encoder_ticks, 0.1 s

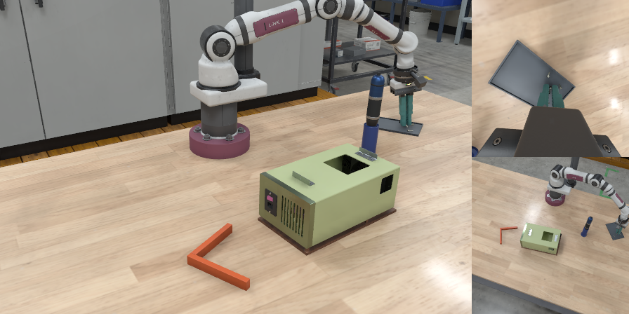R joints -75 68 53 -17 58 -98, 159 562 19, 6 15 -99, 37 91 17, 6. Camera 1120 -579 583, -78 44 -44, 49 87 0
1197,2816,2654,1855,2704,936,6

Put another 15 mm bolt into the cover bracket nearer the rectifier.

1203,2803,2663,1863,2708,885,0
